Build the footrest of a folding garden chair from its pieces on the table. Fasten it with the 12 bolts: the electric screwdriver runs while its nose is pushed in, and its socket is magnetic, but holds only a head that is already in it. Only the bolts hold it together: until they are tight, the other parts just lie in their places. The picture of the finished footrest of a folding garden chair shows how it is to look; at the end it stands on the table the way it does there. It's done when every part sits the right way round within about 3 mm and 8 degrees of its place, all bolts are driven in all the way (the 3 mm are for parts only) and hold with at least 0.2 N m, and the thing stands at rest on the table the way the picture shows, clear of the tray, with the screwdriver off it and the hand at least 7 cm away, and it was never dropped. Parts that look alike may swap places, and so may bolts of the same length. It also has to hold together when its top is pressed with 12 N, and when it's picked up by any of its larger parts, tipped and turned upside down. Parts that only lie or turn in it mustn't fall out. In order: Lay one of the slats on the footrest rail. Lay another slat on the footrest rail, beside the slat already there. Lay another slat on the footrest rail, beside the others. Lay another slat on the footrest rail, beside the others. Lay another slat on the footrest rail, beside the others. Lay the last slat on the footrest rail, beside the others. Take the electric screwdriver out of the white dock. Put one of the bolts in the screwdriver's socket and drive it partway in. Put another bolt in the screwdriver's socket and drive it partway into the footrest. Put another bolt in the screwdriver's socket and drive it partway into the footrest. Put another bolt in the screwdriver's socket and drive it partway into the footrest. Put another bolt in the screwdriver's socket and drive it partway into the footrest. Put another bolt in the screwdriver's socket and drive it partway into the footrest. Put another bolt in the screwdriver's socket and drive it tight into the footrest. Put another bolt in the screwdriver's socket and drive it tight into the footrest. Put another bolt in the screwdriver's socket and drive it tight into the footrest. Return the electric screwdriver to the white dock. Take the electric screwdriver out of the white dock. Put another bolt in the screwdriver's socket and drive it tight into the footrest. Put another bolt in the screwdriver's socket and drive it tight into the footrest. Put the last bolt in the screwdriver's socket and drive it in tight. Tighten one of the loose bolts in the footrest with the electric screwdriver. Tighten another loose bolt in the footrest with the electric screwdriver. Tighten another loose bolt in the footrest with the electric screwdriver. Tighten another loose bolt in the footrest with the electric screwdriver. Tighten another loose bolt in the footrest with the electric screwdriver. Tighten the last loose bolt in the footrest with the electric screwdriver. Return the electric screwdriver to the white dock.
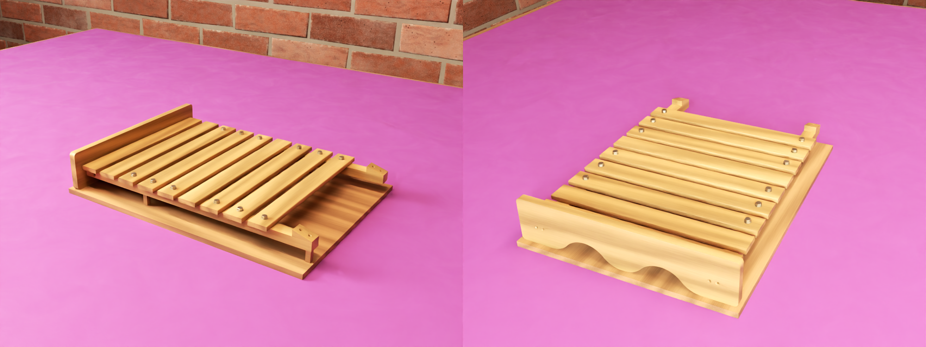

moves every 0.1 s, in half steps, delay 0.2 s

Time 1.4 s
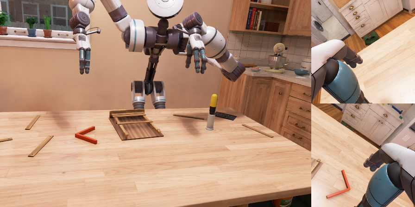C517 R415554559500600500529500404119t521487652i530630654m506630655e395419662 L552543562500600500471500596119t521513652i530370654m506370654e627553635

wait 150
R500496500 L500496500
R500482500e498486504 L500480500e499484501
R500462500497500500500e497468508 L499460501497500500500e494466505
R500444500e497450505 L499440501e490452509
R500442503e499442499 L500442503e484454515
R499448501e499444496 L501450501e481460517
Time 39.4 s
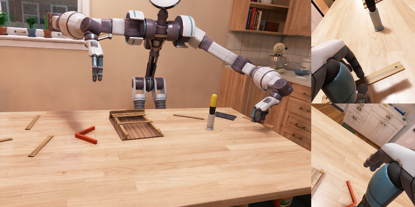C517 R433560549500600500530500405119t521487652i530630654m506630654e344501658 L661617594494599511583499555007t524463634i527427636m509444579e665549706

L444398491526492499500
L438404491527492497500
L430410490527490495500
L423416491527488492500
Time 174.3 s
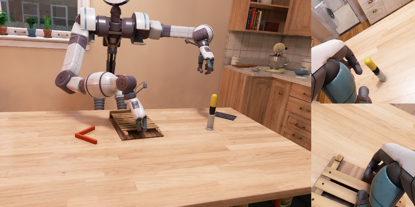C517 R492627550513595527537521410018t524531633i526585636m509554592e374587615 L580559621500600500459501591018t524469634i525415636m508445593e592501758

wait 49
R500498500
R500494500
R500488500
R500486500
R501480501
R501466501
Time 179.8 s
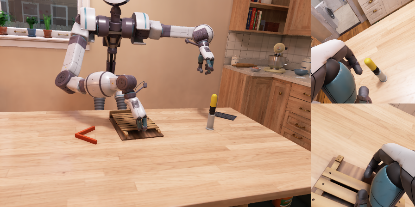C517 R491626550513595527537521410018t524531633i526585636m509554592e374587614 L580559621500600500459501591018t524469634i525415636m508445593e592501758

R503448500
R501428499
R500414500500500500500
R500404500e505466469
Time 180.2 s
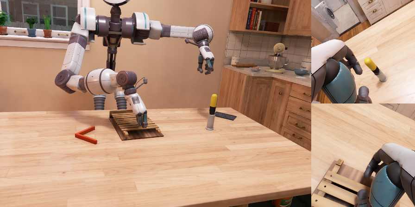C517 R492618550513595527537521409018t524531633i526585636m509554592e375585612 L580559621500600500459501591018t524469634i525415636m508445593e592501758

R501400499
R500400497
R500400500
R501400501
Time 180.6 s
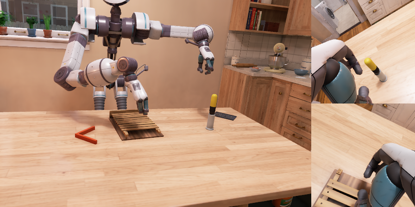C517 R492599550513595527537520409018t524531633i526585636m509554592e376578606 L579559621500600500459501591018t524469634i525415636m508445593e592501758

R501400501
R501404499
R500418497e514458471
R500440500
